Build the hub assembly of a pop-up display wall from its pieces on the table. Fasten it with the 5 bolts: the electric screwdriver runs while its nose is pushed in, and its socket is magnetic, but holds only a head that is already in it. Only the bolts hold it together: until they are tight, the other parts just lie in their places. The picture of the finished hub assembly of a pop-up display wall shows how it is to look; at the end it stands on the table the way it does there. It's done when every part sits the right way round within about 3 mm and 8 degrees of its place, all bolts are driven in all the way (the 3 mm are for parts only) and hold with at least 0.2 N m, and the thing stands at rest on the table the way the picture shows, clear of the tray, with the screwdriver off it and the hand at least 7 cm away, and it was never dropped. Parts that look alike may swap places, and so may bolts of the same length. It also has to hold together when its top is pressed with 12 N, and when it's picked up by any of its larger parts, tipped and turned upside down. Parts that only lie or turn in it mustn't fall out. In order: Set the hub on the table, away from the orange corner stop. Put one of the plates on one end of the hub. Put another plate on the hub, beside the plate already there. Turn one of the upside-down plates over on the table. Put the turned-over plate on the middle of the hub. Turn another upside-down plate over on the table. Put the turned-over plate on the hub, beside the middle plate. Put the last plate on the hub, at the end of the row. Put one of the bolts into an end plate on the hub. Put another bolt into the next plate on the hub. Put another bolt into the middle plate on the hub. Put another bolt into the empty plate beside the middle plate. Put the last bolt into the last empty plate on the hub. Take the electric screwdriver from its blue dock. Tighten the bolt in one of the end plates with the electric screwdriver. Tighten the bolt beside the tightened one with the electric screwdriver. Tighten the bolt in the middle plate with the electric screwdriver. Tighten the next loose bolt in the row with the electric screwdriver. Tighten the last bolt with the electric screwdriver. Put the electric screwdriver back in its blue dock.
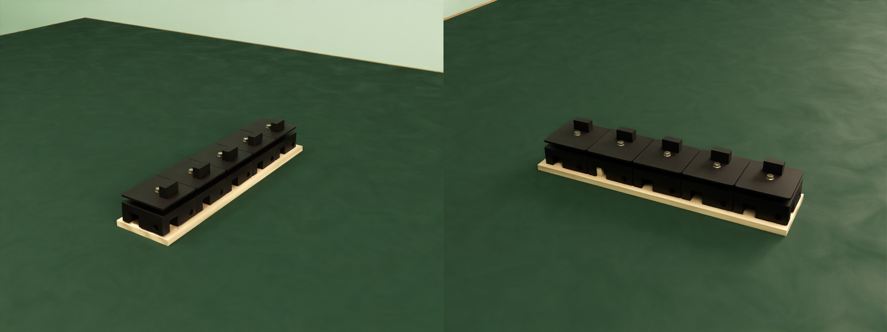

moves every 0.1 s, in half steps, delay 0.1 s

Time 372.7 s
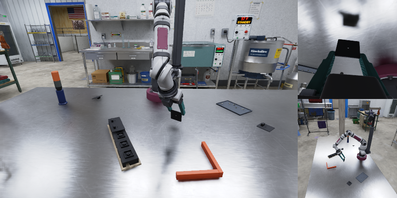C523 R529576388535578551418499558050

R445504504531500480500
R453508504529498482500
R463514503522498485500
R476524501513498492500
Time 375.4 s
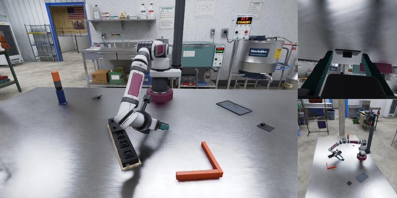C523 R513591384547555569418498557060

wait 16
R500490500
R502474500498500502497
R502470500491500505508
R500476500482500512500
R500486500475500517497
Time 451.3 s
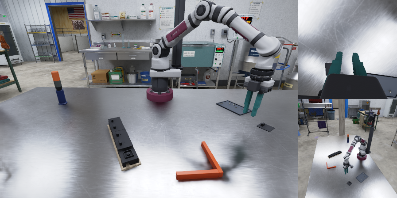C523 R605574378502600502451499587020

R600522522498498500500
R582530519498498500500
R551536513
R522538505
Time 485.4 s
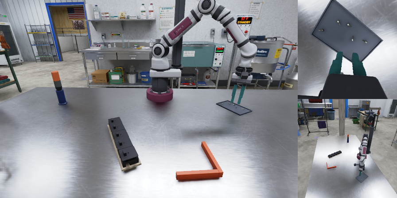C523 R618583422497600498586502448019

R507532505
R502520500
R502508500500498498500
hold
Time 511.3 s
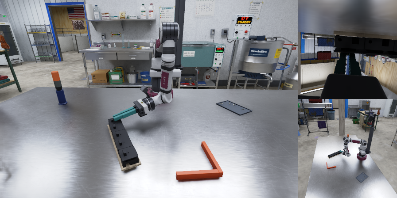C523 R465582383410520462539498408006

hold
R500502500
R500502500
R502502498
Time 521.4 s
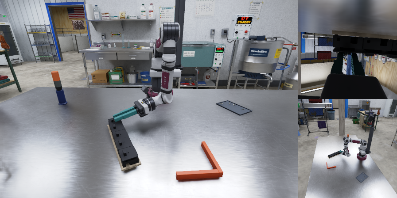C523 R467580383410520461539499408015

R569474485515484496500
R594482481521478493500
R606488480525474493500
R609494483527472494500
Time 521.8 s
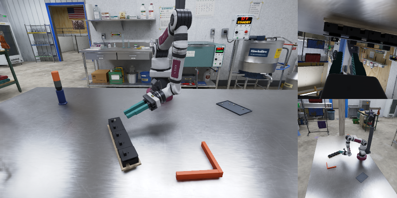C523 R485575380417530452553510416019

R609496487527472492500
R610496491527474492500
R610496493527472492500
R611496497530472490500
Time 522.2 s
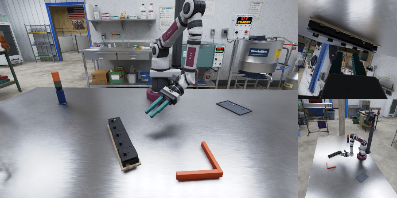C523 R506574378428542445567521428019

R611496501530472490500
R612498505527472492500
R612500507527472492500
R612502509528472490500
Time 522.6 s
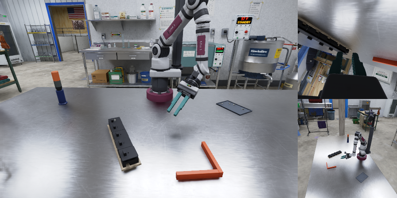C523 R532573379444559442582530451019

R611504513530472490500
R611506517530472490500
R610504519528472490500
R608504525528472490500
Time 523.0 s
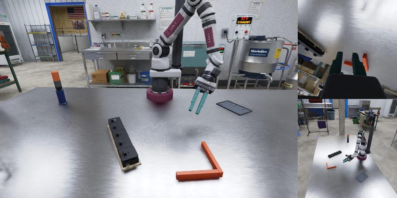C523 R555573383459573446591533474019

R605506531530472490500
R602508534530472490500
R602508538528472490500
R601508540528472490500
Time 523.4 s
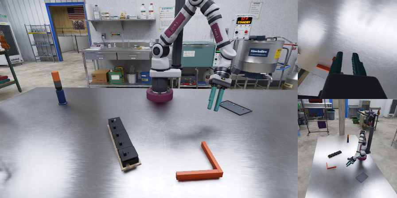C523 R573574389471584454595531496019

R603510541530472490500
R603512545530472490500
R600512552528472490500
R601512556528472490500
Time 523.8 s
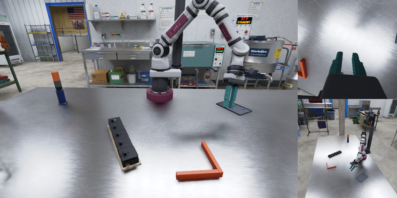C523 R595576398484593468595523521019

R603512559530472490500
R600514562530472490500
R600518568530472490500
R586524562525476491500
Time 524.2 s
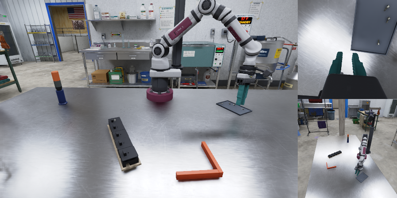C523 R616579411494599486590512543019

R568530550521480491500
R542534530515488492500
R518536513
R504528503
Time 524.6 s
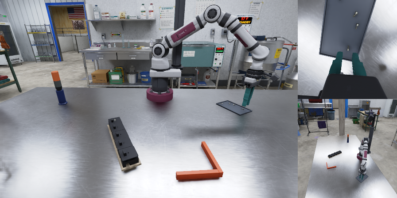C523 R628586420499600498584502554019

R500516498
R502506498
hold
hold
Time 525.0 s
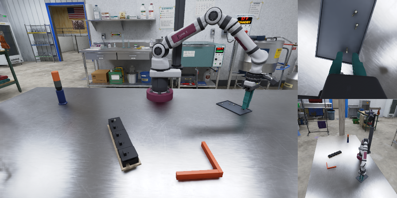C523 R628588420500600498584501554019

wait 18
R498502500500500500494
R498506500500498500500
R500508500
R500510500
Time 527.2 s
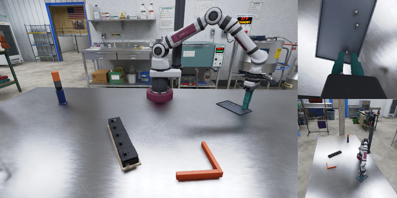C523 R628589420500600498584501555013

R500510500
R498508498
R500506498
R500506498
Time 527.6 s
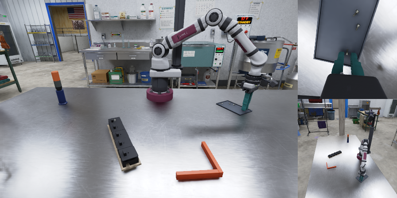C523 R627591419500600499584501555013

R500506500
R500500500
hold
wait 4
R500500500500500500487
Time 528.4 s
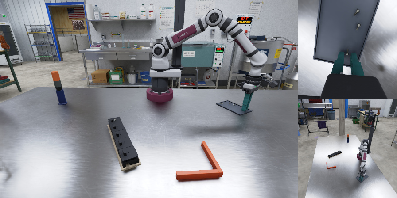C523 R628591419500600498584501555013

hold
hold
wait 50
R498496500498500502500
R496480497
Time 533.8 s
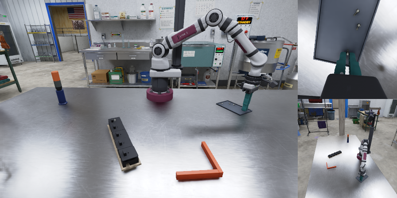C523 R628591419500600498584501555006

R489464492496502501500
R463458477490510503500
R435460461483520506500
R416468452477526509500
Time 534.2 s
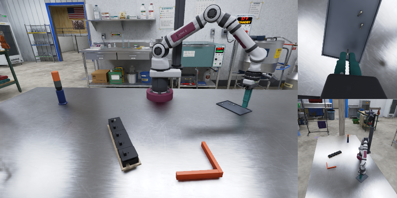C523 R622584416499600492586505550006

R404476448472526510500
R400480446472528510500
R398482448472528510500
R400486452472528510500
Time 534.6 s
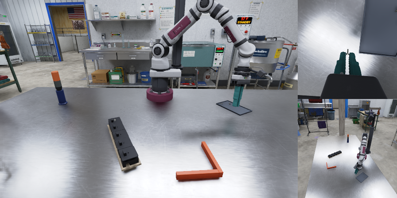C523 R605579407492597477593515533006

R401490454472528512500
R401488454470530512500
R399486456470530510500
R399486458470528510500
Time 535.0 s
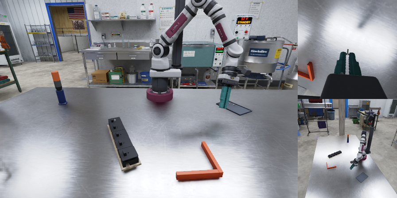C523 R584576397479590461596526509006

R399486458472528510500
R398488462472528510500
R398492466470528510500
R395492469470530510500
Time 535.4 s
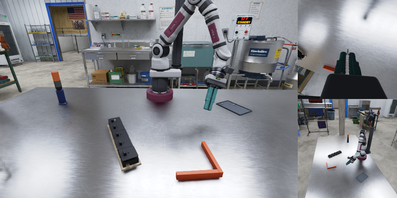C523 R563574388466580450594531484006

R395492471470530510500
R395492473470528510500
R393492471470528510500
R393492471472528510500
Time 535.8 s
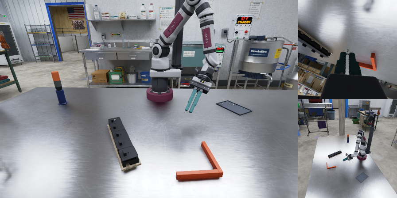C523 R538572381449564443585529456006

R392494475472528510500
R394496477470528510500
R394498479470528510500
R393500485471530508500
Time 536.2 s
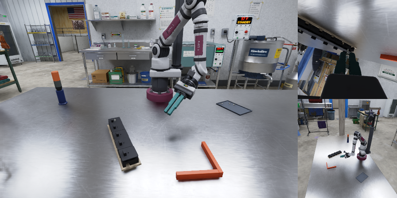C523 R516572375434550444572523435006

R394500489473530508500
R394500489472528510500
R394502489472528510500
R394504493472528510500
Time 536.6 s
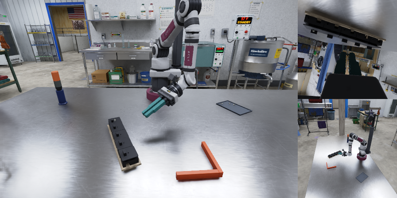C523 R493572372420535451556512418006

R398506496473526508500
R413512498477522507500
R437518499483516506500
R468526500
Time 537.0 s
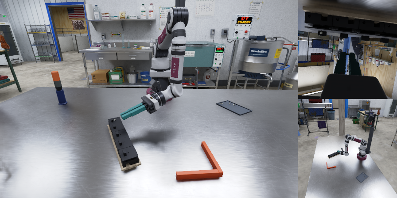C523 R475573371411524460541500409006

R490530501496502501500
R498522500
R500512500
hold
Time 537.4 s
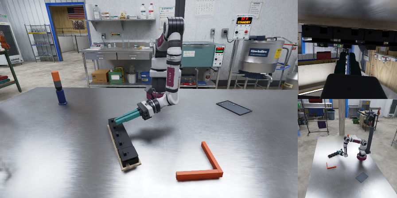C523 R470579371410520462538496408006

hold
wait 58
R500504502
R498506502
R498506502
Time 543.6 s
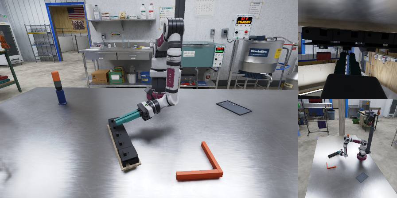C523 R470579371410520462538496408006

R500506500
R500504500
R500504500
R500504500
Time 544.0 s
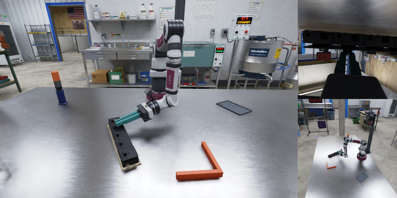C523 R470581372410520462538496408006

R500504500
R500504500
hold
hold
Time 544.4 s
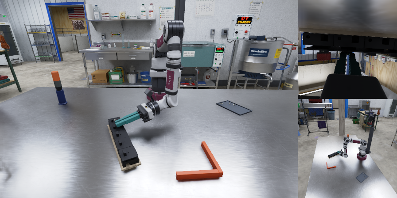C523 R470581371410520462538496408006

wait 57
R502502500
hold
R502502500
R500504500
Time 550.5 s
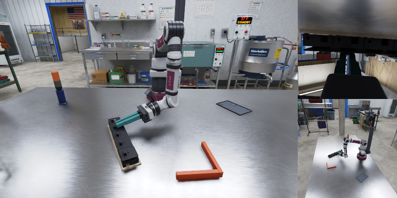C523 R471582371410520462538496408006

R500504502
R502502502
hold
R500500502
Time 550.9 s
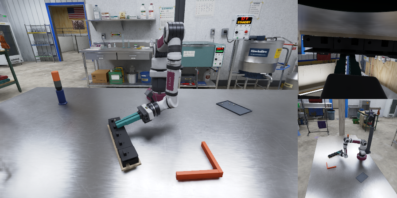C523 R471582372410520462538496408006

hold
R498502500
R498502500502502500500
R498502498
hold
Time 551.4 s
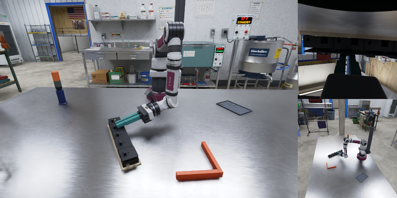C523 R471582372410520463538497407006

R500502498
R500502500
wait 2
R500500500500500498514
R500500500500500498509
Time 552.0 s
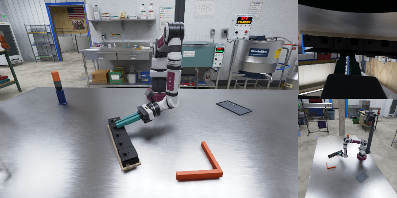C523 R471582372409520463538497407006

hold
hold
hold
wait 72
R502494500
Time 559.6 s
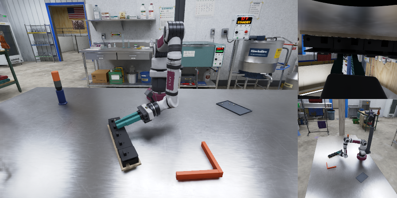C523 R471582372410521463538497407015

R506480503
R520470503497506495504
R550470501491514489500
R577478501488522484500
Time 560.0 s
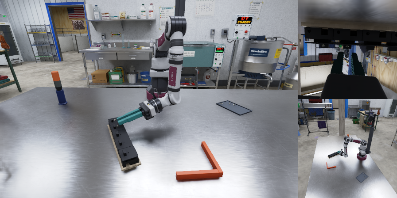C523 R474578372409522465535494406019

R590486504487526480500
R598492509487528478500
R601494514487530476500
R601496516485530476500
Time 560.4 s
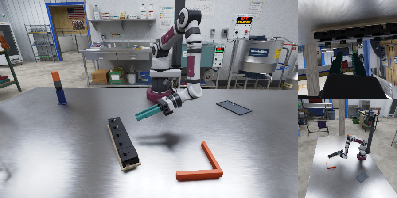C523 R493574373408533479515481403019

R599496516485530478500
R599498518485530478500
R596498521487528476500
R595498525487528476500
